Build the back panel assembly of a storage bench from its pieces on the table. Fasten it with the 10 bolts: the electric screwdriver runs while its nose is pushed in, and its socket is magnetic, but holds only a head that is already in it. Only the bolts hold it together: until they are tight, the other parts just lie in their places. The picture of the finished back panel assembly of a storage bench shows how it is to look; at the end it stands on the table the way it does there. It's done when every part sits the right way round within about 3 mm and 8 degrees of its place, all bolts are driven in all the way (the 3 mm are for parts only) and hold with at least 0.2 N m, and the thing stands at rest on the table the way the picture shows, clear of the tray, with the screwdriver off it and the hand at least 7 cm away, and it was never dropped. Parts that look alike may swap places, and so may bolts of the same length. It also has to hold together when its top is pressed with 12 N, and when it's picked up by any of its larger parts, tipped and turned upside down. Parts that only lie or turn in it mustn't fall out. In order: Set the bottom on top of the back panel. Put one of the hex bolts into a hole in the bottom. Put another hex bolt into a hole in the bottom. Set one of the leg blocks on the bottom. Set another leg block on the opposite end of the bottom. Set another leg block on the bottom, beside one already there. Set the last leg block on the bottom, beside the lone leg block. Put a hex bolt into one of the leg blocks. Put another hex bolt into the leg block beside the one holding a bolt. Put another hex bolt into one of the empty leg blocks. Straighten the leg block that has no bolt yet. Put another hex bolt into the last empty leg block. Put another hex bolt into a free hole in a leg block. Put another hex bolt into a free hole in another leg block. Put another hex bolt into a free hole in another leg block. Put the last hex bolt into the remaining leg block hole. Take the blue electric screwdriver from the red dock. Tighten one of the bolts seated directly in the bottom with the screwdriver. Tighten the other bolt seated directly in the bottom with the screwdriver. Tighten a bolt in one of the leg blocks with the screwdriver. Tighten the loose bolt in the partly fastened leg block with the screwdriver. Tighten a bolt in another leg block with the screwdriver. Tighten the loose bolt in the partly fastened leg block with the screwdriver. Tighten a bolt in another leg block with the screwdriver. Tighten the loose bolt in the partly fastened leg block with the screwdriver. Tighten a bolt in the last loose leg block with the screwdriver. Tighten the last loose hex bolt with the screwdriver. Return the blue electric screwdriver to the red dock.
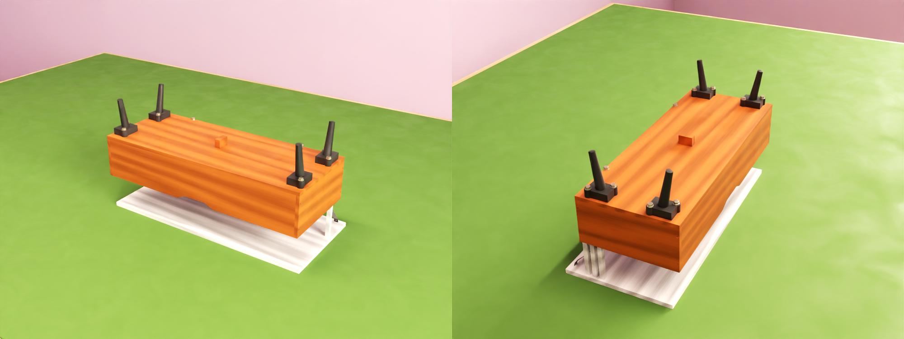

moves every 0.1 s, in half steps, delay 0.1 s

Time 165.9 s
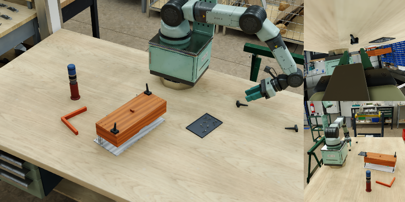C537 R611795651417554510488500401030e609704668

R501538498500490500500
R502532499500492500500
R500526500
R500518500
